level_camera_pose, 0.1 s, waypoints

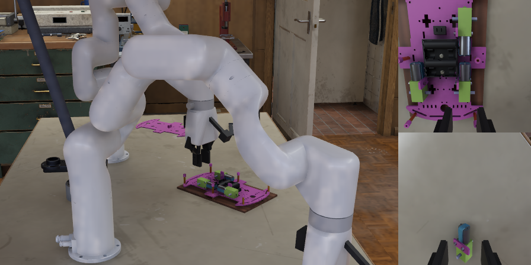R 223 620 959, -4 100 4, -66 1 -75, 39. L 5 600 1655, 1 100 -1, -67 0 -74, 28. Camera 709, 0 30 95, 100 0 0
R556655490496600504434501425039 L501650664501600499433500426028

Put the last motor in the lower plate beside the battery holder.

R557655488487598512433501425036 L501650664500600499433500426028
